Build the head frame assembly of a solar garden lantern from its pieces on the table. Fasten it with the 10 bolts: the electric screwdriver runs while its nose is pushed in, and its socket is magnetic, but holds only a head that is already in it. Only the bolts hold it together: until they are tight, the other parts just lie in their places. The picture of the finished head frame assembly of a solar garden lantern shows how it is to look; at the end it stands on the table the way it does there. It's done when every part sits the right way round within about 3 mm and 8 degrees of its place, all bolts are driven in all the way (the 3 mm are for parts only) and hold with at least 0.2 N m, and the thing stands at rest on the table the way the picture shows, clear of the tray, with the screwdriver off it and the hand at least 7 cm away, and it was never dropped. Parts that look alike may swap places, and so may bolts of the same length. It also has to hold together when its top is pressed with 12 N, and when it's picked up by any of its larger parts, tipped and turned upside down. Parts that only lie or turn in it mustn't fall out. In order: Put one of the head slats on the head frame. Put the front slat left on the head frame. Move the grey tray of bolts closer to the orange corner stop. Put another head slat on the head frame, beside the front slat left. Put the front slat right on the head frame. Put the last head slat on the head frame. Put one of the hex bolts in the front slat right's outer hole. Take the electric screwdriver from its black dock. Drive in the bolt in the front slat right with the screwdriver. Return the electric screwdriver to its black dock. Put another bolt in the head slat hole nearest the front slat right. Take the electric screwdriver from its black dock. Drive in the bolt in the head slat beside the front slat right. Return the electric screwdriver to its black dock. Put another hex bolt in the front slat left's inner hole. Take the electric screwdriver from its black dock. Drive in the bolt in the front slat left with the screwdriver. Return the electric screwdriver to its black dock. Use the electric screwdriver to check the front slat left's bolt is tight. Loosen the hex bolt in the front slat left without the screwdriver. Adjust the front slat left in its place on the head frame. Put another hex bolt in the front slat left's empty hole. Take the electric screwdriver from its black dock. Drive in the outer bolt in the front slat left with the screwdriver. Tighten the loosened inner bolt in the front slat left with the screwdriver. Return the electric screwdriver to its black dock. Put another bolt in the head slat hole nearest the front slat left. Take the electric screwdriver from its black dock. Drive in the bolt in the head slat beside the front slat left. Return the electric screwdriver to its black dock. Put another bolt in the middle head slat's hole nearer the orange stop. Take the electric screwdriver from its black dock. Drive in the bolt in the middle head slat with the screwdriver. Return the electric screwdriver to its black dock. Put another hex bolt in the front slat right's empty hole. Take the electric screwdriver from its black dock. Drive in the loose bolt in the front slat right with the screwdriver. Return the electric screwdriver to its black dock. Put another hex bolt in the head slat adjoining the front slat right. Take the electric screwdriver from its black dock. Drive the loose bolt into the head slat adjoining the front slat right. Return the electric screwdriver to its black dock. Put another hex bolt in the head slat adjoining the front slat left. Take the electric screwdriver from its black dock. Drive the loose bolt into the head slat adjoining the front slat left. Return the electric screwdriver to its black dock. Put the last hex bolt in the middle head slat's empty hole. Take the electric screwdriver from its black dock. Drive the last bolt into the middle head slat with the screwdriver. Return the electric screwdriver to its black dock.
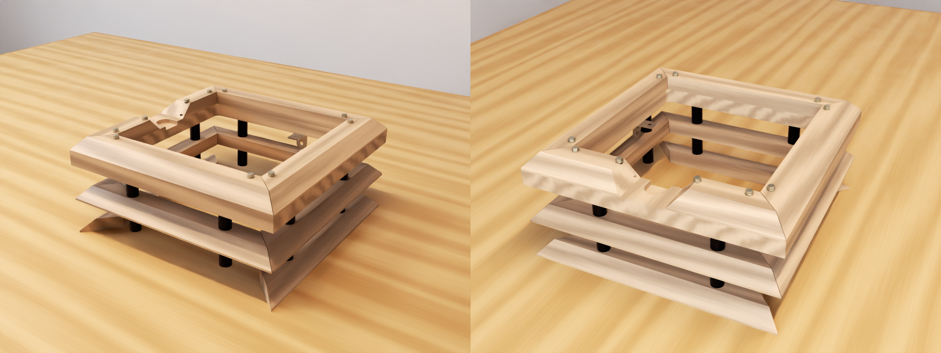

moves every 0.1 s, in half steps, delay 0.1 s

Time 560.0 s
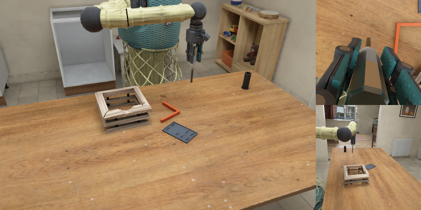C533 R545635566502600500408501461031e424586559

R413498452500524503500e416504527
R414498451498524501500
R413496450500526500500e420506531
R409494448500526500500
R408498446500524500500e424504536
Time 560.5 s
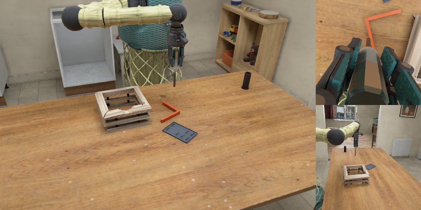C533 R521634552502600500401502483031e401587567

R410496446498524501500
R413494447498524501500e438504538
R416496450500524500500
R414492451500526500500
R413490450498526501500e448502537
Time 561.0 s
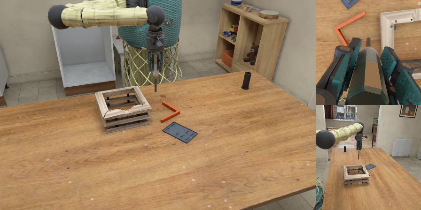C533 R497634538502600499400502506031e382589577

R413496452498524501500
R414498451500524500500
R414494451500524500500
R421498456498522501500
R430498459498520501500
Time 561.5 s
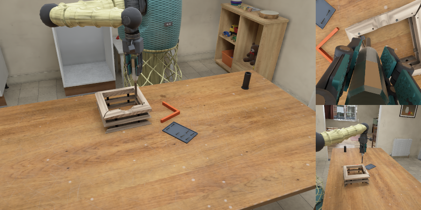C533 R473634525502600499404502529031e369589587

R440500464498518501500
R449504469500516500500
R464512481500510500500e486512511
R480522491498506501500
R493524498
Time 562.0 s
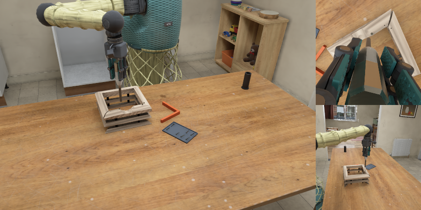C533 R457635515502600499410503543031e364590592

R500516500
R501506502
hold
hold
hold
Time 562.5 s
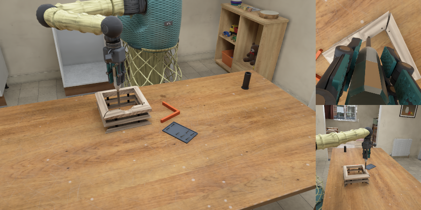C533 R456640515502600498410502544031e363591592

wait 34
R501498502
R501502502
R500506500
R499508498
R499506498
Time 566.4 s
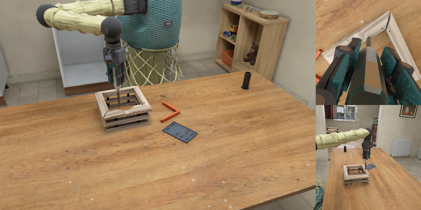C533 R456641515501600498410502544031e363591592

R500504500
R501502502
R501502502
R501502502
R501502502
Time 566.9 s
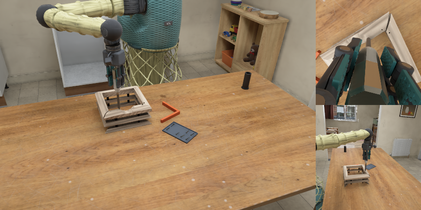C533 R456643514502600498410502544031e363592592

hold
hold
R501498504
hold
R501498502
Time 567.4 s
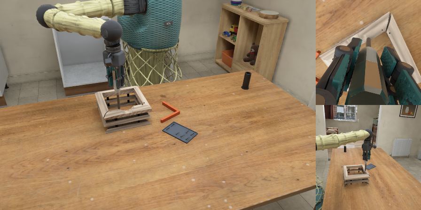C533 R456644514502600498410502544031e363592593

R502498499
hold
R501498502
R501500502
hold
R501496502
hold
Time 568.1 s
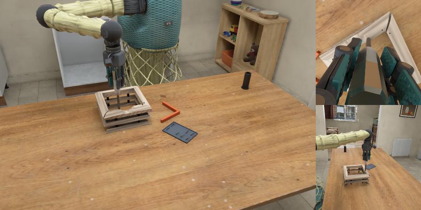C533 R456644514502600498410502544031e363592592

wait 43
R501498502
hold
R501500502
hold
hold
hold
hold
hold
hold
hold
R503500500500494500500
R503500500500484500500
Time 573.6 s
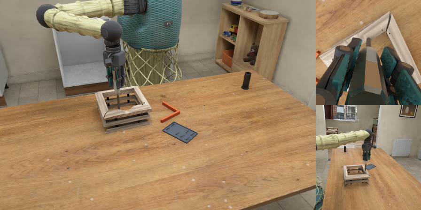C533 R456644514502600498410502544031e363592592

R503500500500476500500
R501500502502474499500
R501500502500474500500
R501500502500474500500
R501498502500472500500
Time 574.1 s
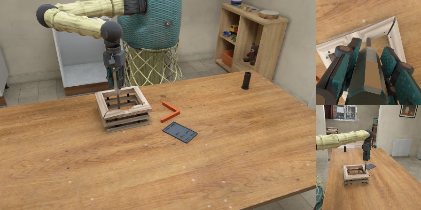C533 R456644514502600499403502523031e363592592

R501498502500472500500
R501498502500474500500
R501498502500474500500
R501498502500474500500
R503498500500474500500
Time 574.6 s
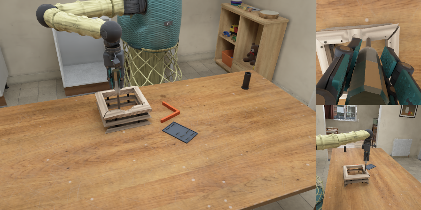C533 R456644514503600499400503498031e363591592

R502498499500474500500
R503498500500474500500e503506497
R501498502500474500500
R501498502500472500500
R501498502500474500500
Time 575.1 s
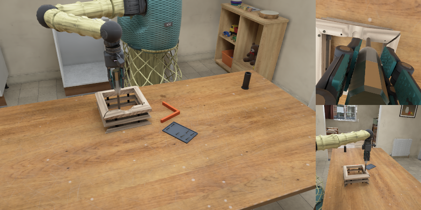C533 R456644514503600500404503473031e363592592

R501496502500474500500
R501496502500474500500
R501498502500474500500
R503498503498474501500
R503498503500474503500
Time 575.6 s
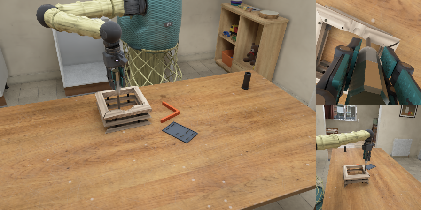C533 R456644514503600500413503450031e363592592

R501498502501474502500
R501498502501472502500
R500498503500472500500
R500498503500474500500
R501498502501474502500e503506497
